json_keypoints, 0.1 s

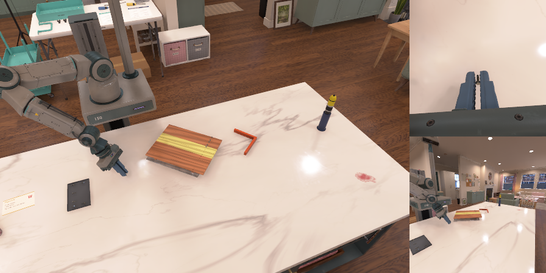R 457 -21 75, 31 37 -87, 77 -64 0, 6. Base. Camera 1300 31 1047, -66 26 -70, 38 92 -1
{"arm": {"points": [419.2, -65.9, 179.7, 446.7, -13.0, 74.7, 466.7, -29.8, 74.7]}, "base": [0.0, 0.0, 0.000]}

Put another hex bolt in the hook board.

{"arm": {"points": [424.0, -13.1, 184.1, 451.6, 27.5, 74.2, 465.6, 13.1, 74.2]}}
